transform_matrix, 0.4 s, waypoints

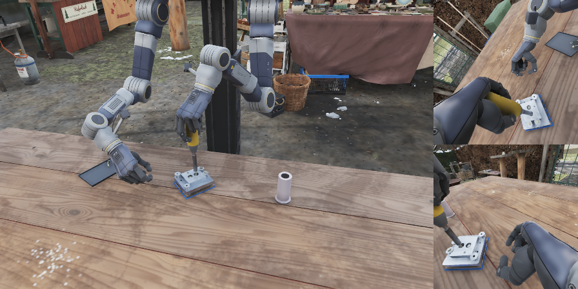R 539 -64 69, -33 58 -75, 87 50 0, 11, tips 17 28 106, 18 65 108, 6 44 74, -10 40 66, -21 39 59. L 469 59 193, -3 5 -100, -87 50 5, 28, tips 17 -25 124, 24 -68 125, 7 -67 125, -11 -43 56, -22 -42 51. Base. Camera 1216 359 662, -81 -24 -54, -26 96 -4
right matrix: -0.372 0.867 -0.333 0.539 0.646 0.499 0.577 -0.064 0.666 0.000 -0.746 0.069; gripper: 0.011; thumb: 0.017 0.028 0.106; index: 0.018 0.065 0.108; middle: 0.006 0.044 0.074; ring: -0.010 0.040 0.066; little: -0.021 0.039 0.059
left matrix: -0.500 -0.866 -0.030 0.469 -0.866 0.498 0.051 0.059 -0.029 0.052 -0.998 0.193; gripper: 0.028; thumb: 0.017 -0.025 0.124; index: 0.024 -0.068 0.125; middle: 0.007 -0.067 0.125; ring: -0.011 -0.043 0.056; little: -0.022 -0.042 0.051
base: 0.000 0.000 0.000

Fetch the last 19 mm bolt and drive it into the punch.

right matrix: -0.372 0.867 -0.333 0.538 0.646 0.499 0.577 -0.063 0.666 0.000 -0.746 0.068; thumb: 0.017 0.029 0.106; little: -0.022 0.039 0.059
left matrix: -0.492 -0.870 -0.035 0.469 -0.870 0.491 0.044 0.058 -0.021 0.052 -0.998 0.188; gripper: 0.013; thumb: 0.019 -0.054 0.114; index: 0.021 -0.051 0.120; middle: 0.006 -0.054 0.120; little: -0.021 -0.041 0.051
base: 0.000 -0.001 0.000
